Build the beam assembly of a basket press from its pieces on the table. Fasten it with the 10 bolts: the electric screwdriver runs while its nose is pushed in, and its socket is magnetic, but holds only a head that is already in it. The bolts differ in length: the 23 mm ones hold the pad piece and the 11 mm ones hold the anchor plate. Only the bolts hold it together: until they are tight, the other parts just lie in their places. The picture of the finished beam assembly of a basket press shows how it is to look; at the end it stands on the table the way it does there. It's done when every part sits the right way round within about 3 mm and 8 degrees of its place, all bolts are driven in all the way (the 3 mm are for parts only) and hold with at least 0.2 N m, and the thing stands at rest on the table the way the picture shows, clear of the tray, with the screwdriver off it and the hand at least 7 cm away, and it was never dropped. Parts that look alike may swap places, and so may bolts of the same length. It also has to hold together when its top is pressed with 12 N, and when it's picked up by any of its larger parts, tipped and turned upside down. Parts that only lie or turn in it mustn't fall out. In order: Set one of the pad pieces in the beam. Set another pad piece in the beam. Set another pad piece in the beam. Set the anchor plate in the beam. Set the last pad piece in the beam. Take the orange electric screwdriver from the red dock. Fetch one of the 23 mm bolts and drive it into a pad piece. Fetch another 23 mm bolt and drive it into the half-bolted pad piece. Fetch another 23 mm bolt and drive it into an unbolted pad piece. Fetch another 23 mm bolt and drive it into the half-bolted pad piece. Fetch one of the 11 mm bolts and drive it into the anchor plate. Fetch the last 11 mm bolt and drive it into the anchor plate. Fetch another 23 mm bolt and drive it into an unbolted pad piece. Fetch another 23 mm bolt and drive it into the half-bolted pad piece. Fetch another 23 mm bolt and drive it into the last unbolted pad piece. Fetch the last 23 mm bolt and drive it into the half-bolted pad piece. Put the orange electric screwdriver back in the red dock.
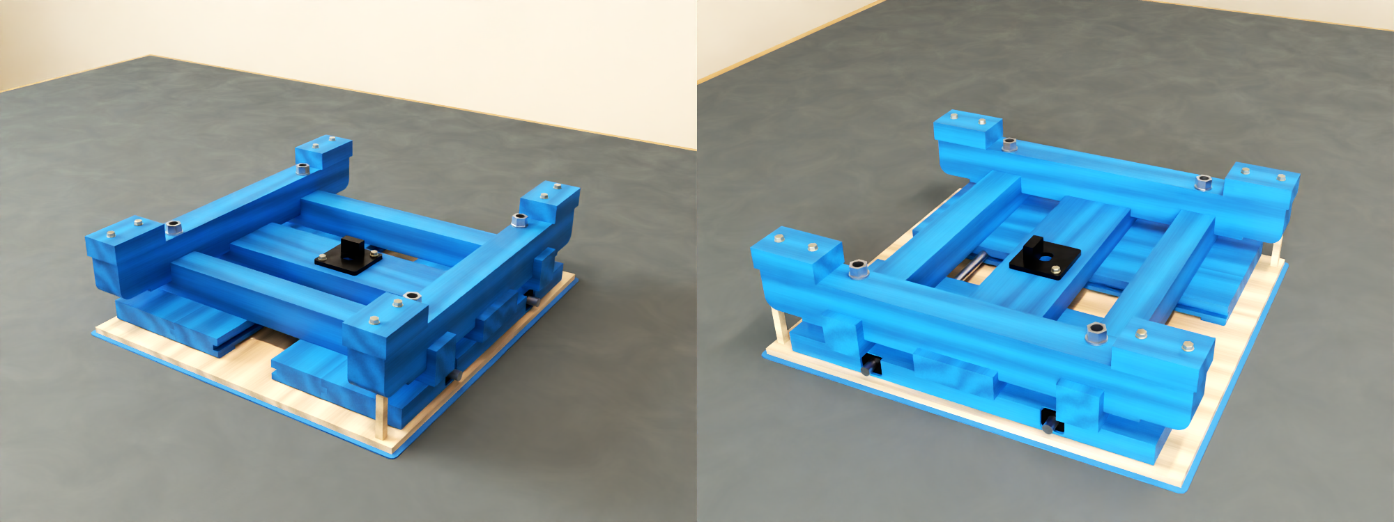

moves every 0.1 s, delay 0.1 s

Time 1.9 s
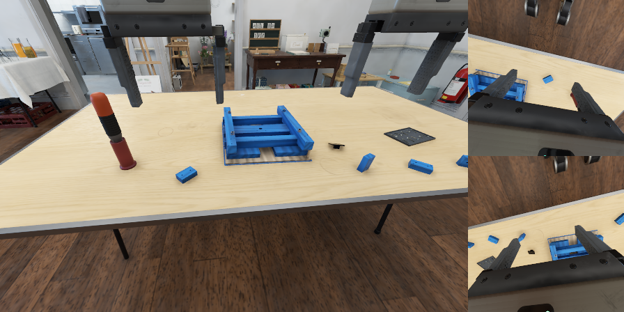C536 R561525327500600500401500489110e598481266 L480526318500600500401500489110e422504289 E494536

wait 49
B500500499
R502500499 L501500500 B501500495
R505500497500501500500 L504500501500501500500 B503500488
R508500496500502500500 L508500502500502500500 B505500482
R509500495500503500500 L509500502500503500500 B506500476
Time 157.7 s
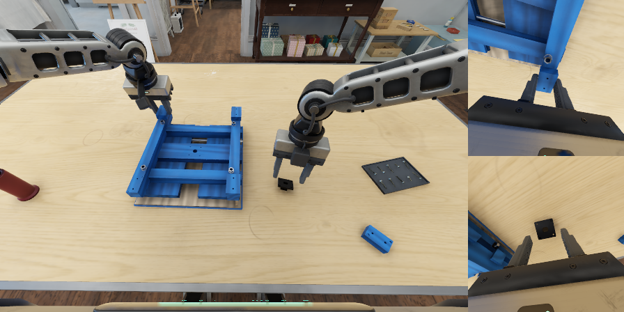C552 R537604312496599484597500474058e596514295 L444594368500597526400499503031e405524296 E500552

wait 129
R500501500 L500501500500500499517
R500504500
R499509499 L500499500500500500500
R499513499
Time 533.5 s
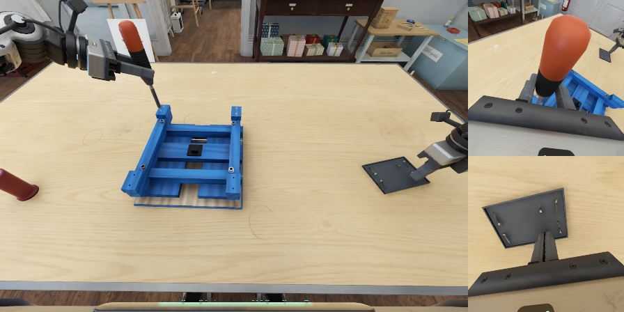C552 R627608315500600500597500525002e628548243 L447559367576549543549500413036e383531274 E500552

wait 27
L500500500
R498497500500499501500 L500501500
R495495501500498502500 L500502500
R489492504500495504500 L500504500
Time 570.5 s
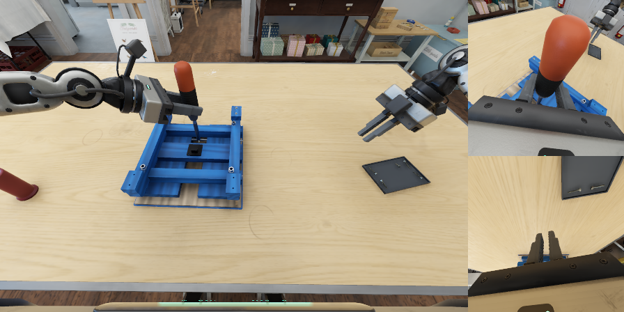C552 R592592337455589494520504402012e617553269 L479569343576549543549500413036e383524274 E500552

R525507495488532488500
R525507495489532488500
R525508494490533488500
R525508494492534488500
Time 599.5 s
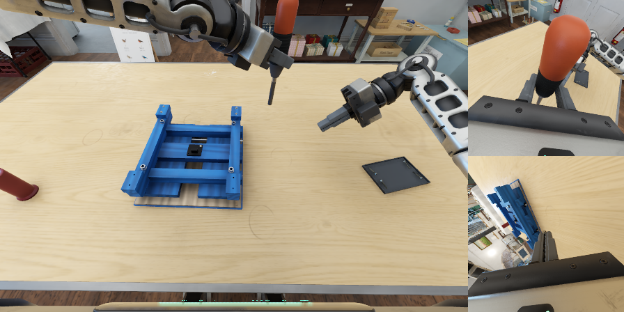C552 R559586342423563488564577495002e605563277 L528545351576549542548500412036e422501299 E500552

R473495505527481515500
R474495504528482514500
R475495504529483515500
R475495505529484515500
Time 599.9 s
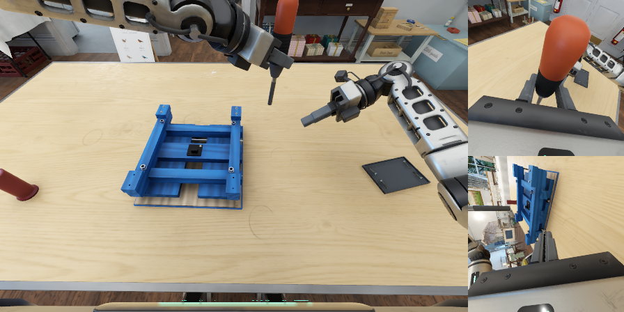C552 R547584344414549487539580545002e599567280 L528545351576549542548500412036e422501299 E500552

R475496505529486515500
R475496505530487515500
R474496505531488515500
R475495505531490515500
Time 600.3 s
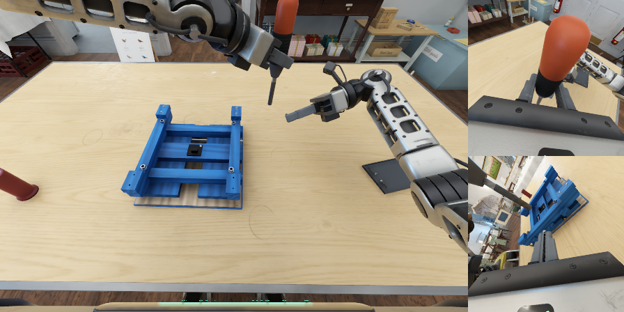C552 R536582346407535486508556582002e592571282 L528545351576549542548500412036e422501299 E500552

R477496504529492514500
R481497503524493512500
R485498503519495510500
R490499503514497507500
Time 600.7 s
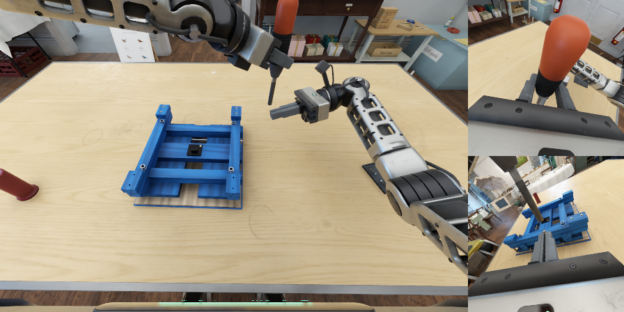C552 R526580348403521485488516598002e584574285 L528545351576549542548500412036e422501299 E500552

R493500502509498504500
hold
R499500500501500500500
hold
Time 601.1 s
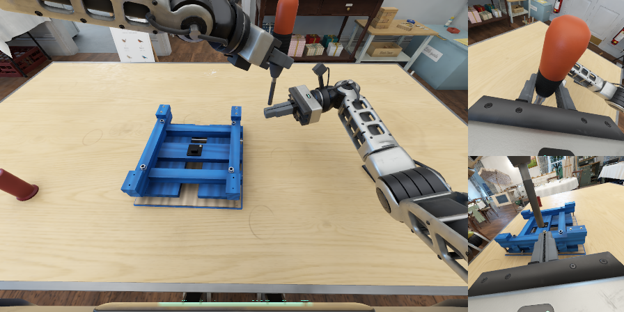C552 R522580349403516484484500599002e580575286 L528545351576549542548500412036e422501299 E500552

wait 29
L500500500
L498502500
L496505499
L495507499
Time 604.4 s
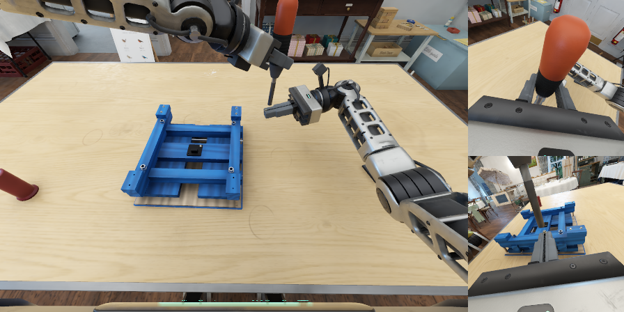C552 R522580349403516484484500599002e581575286 L528546351576549542548500412036e422501299 E500552

L496507500e498501500
R500499500 L498505500
L500502499
L499501500
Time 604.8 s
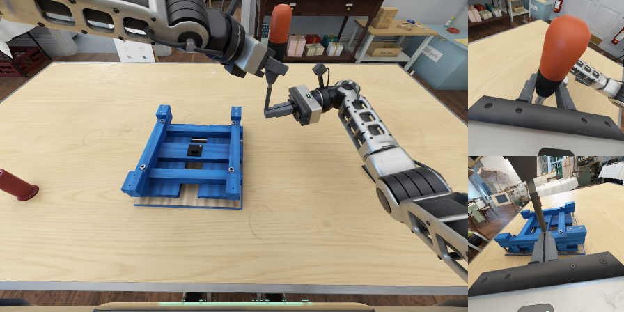C552 R522580349403516484484500599002e581575286 L526549351576549542548500412036e421503299 E500552

hold
L498500500
L499500499
L499500498
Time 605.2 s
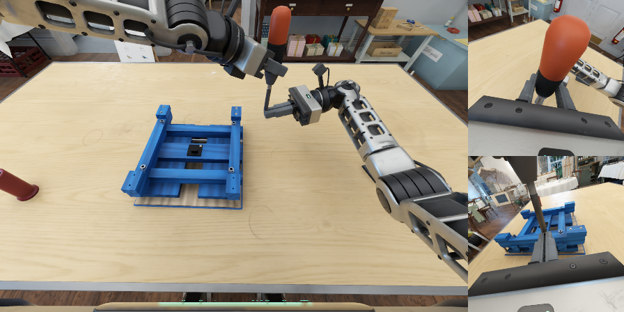C552 R522580349403516484484500599002e581575286 L526549351576549542548499412036e421503299 E500552

hold
L501501499
hold
L502501500
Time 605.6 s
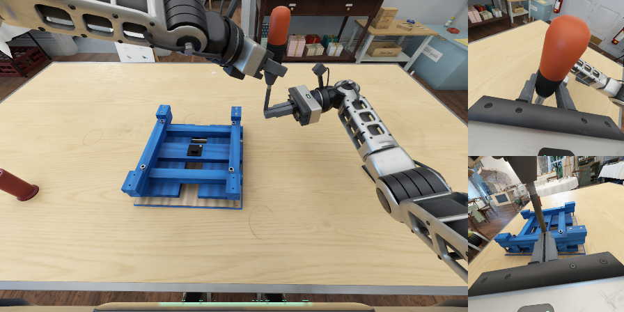C552 R522580349403516484484500599002e581575286 L526550351576549542548500412036e420503299 E500552

hold
hold
L500501500
hold
L499502500
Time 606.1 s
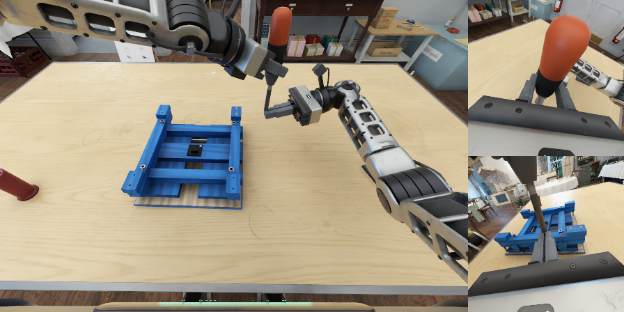C552 R522581349403517484484500599002e581575286 L526550351576549542548500412036e421503299 E500552

L500504499
L500505499
hold
hold
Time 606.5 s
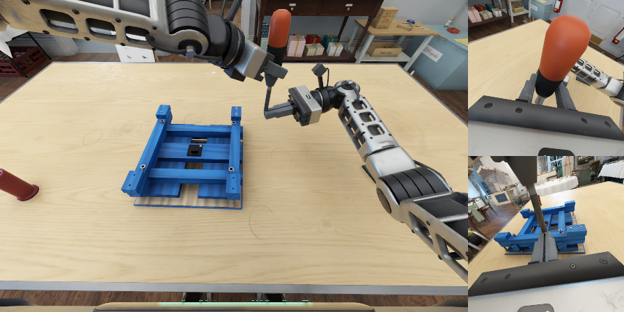C552 R522581349403517484484500599002e581575286 L526551351576549542548500412036e420504300 E500552

L501502500
L501501500
L500499500
L500498499
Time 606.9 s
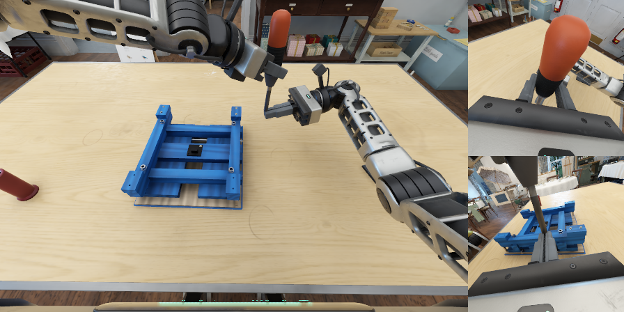C552 R522580349403517484484500599002e581575286 L526551351576549542548500413036e420504300 E500552

hold
hold
hold
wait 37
R500499500500500501514
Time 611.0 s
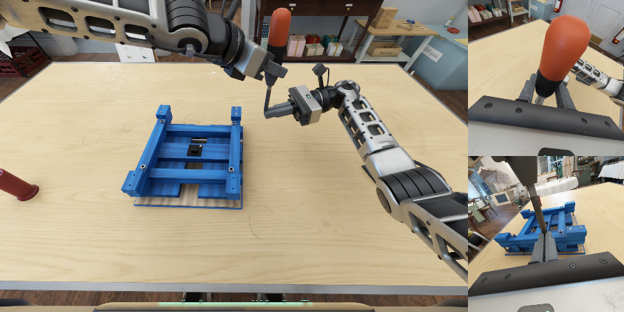C552 R522580349403516484484500599002e581575286 L526550351576549542548500412036e420504299 E500552

R500499500500500501510 L500499500
R500499500500500500500
hold
R501501500
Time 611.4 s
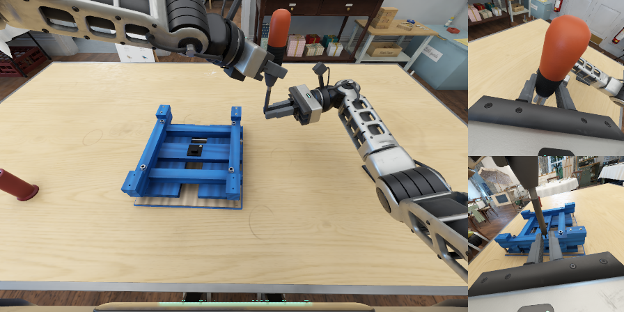C552 R522580349403516484484500599012e581575286 L526551351576549542548500412036e421504299 E500552

R504501500
R508500501 L500497499
R513499501499500499500 L500496499
R518498500497501497500 L497495499
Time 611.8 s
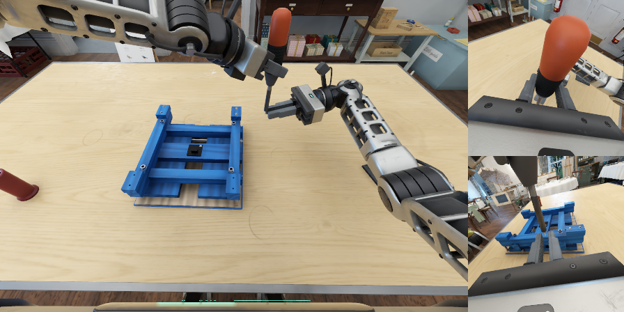C552 R525580349403516484484500599012e581574286 L526550351576549542548500412036e421504299 E500552

R523499497495501494500e512498496 L493495497
R527501493493502491504 L487496495500501500500e490494493
R530503489489504487500 L482497493500502500500
R533504485486505483500 L478498491500502500500
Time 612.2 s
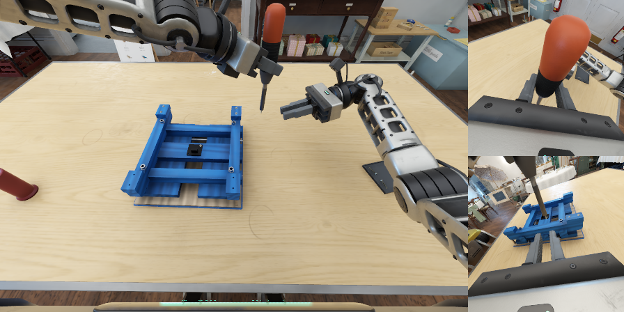C552 R536580347404526485488511599016e587573284 L522548350577549541547499412036e418502297 E500552

R535507482485507481500 L473501489500502500500
R536508481484509479500 L470503488500503500500
R536509480484510479500 L470505488500503500500
R536509480485511479500 L470507488500503500500
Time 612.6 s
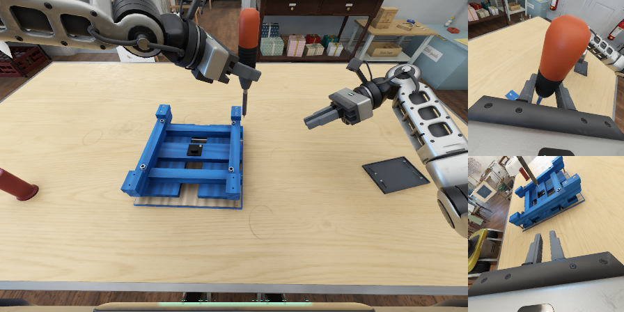C552 R551583340414550487507535593016e600570277 L509549345578549538544500410036e406504292 E500552

R536511480485513479500 L470508488500503500500
R537511480486514479500 L469508488500503499500
R539512480487515480500e521488479 L469509487500503499500
R539512481489516480500 L469510487500503500500
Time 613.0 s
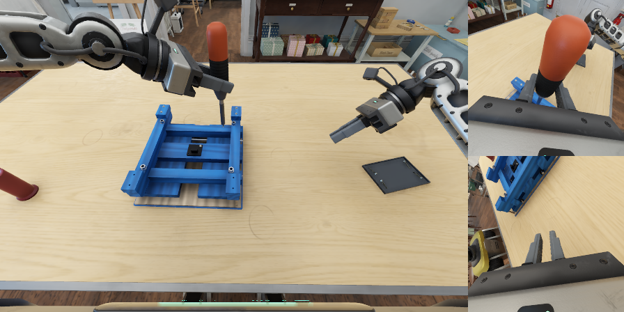C552 R568588331432573490539548579016e612564267 L496553340580549535540499409036e392514284 E500552

R538513481490517480500 L469510488
R538513481491518480504 L470511489500502500500
R539514480493519480500 L471513489500503500500
R538515480494519480500 L473513490500503500500
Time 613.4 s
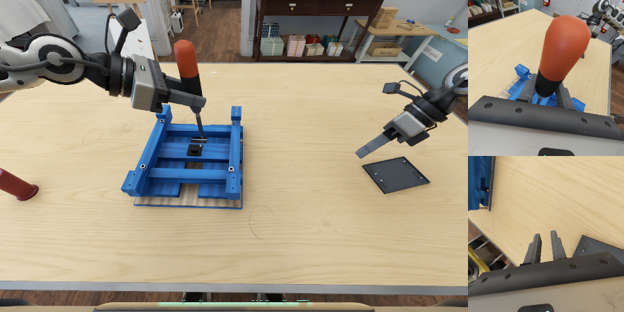C552 R585594322455589493572540557020e621557257 L482558334581549532537500407036e382523273 E500552

R537515481495519481500 L478512491500502500500
R534515483497518483500 L484512494500502500500
R529515485498515486500 L489511495
R523515489499512490503 L493510497
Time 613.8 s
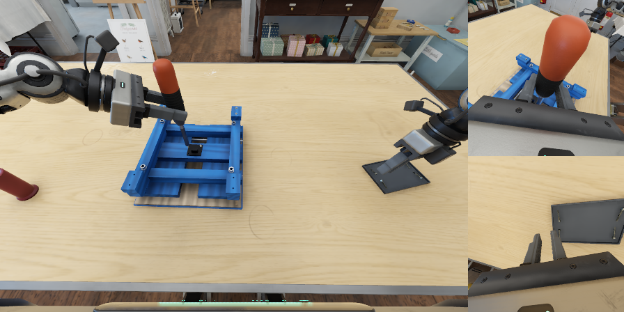C552 R601600314480598497593520531020e627548246 L473564331582549530534500406036e377528264 E500552

R516515492499508493500 L497509498
R510514495499505495495 L499507499
R504511498 L500506499
R501508499 L500504500
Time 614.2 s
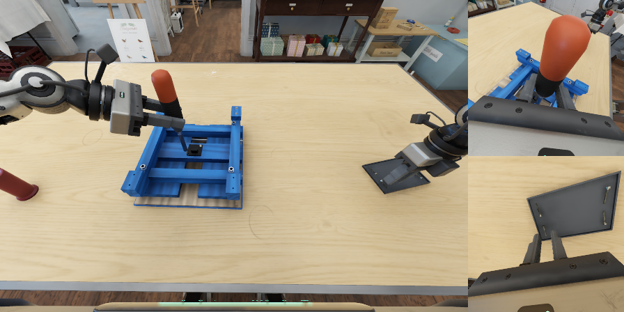C552 R607607311489599497597511520018e629544242 L472568330582549530534500406036e377530263 E500552

R500505499 L500503500
R500503500
hold
hold
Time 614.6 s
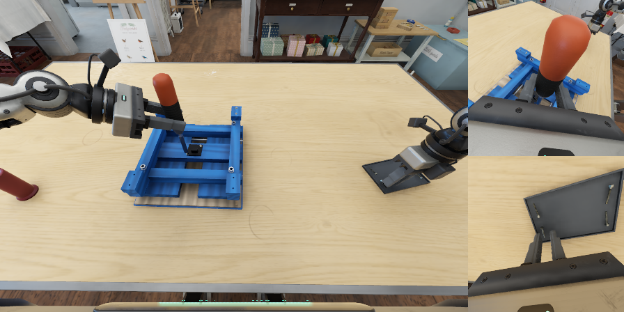C552 R607609311489599497597511520018e629545242 L472569330582549530534500406036e377530263 E500552

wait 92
L500500501
R500502499501501500500 L501500503
R500505499501502500500 L501500505
R499506499 L501501505e502497506
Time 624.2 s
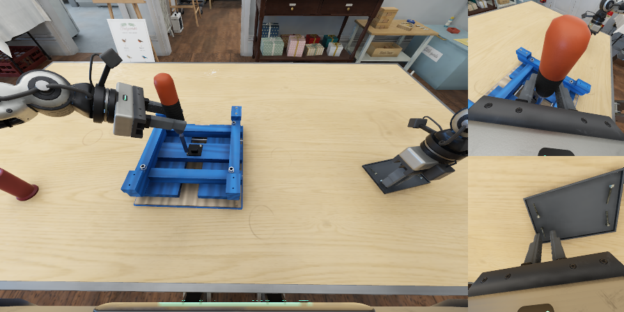C552 R607609311489599498598511519018e629544242 L472569331582549530534500406036e377530263 E500552

R499506499 L500502504
R500505500 L500501502
R500503500 L500501500
R500502500 L500501500
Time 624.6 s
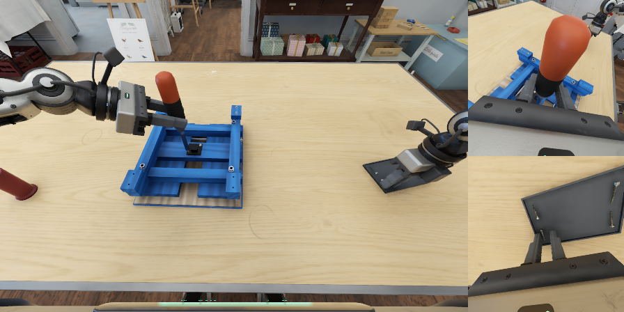C552 R607611310489599498598511518018e629545242 L472570333582549530534500406036e378529265 E500552

L499501500
L500502500
L500503500
L500503500
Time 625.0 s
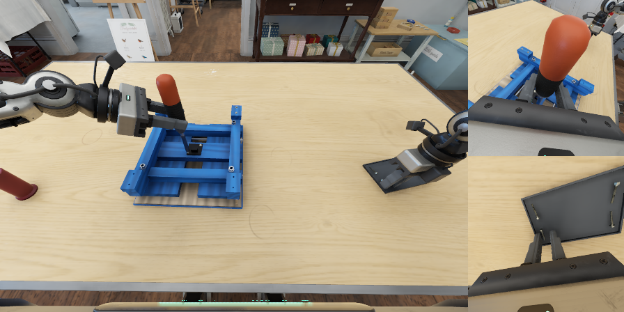C552 R607611311489599498598511518018e629545242 L472571333582549530534500406036e378529265 E500552

L500502500
hold
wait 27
R500502500500500500494
L500501500
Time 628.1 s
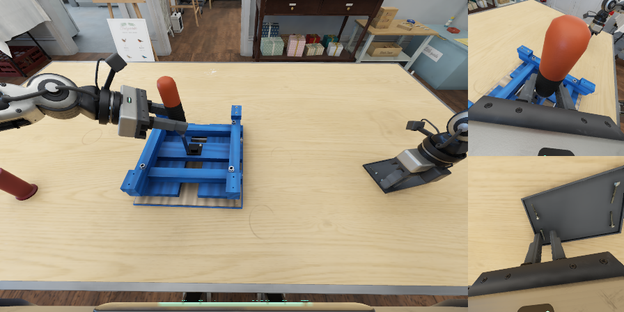C552 R607611311489599498598511518018e629545242 L472572333582549530534500406036e378530265 E500552

R500502500500500499496 L500503500
R500501500500500497500 L500504500
R499502500501500495500 L501506500
R499502500501500494500 L500506500
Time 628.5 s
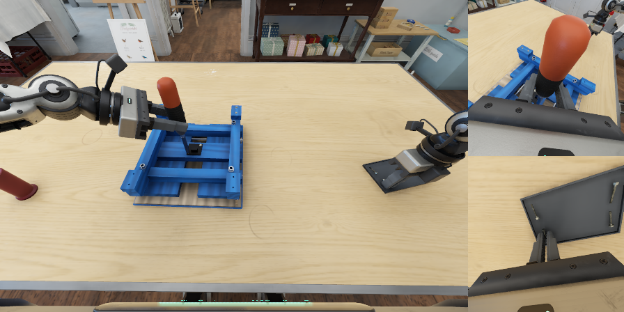C552 R607611311492600498598508518006e628545242 L472573333582549530534500406036e378530265 E500552

R499502500501500494500 L500505500
R499501501 L500505500
R499501503
R499500505
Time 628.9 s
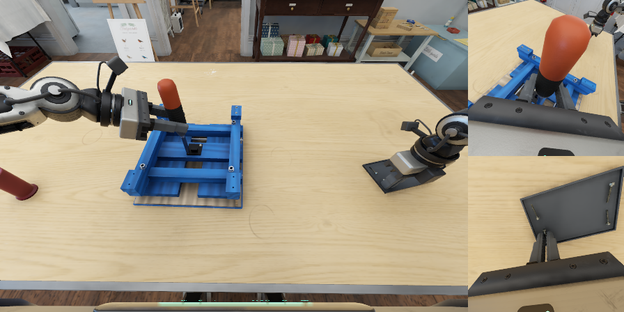C552 R607611311500600500598500518005e628546243 L472573333582548530534500406036e378531266 E500552

R499500505
R500500503
hold
hold
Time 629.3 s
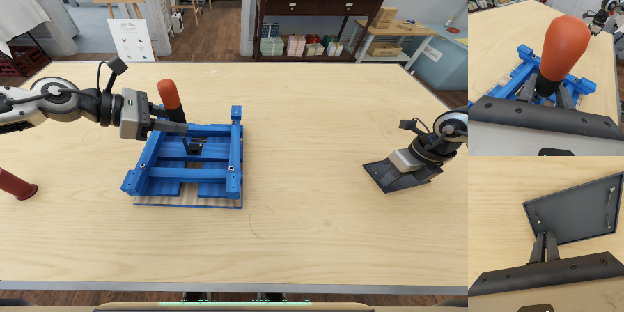C552 R607611312500600500598501518005e628548244 L472573333582549530534500406036e378531266 E500552

R500500500500500500495
hold
L500505500
hold
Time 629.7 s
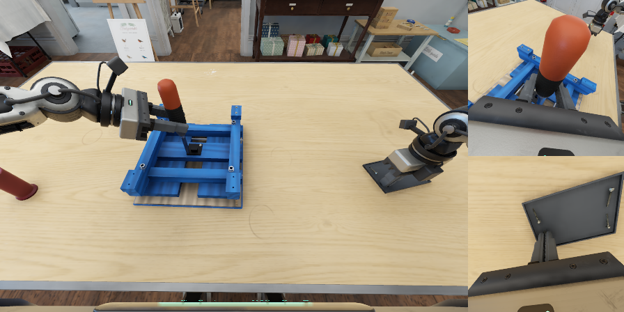C552 R607611312499600500598501518002e628548244 L472573333582549530534500406036e378531265 E500552

hold
hold
R500499501
R500496501 L501504500
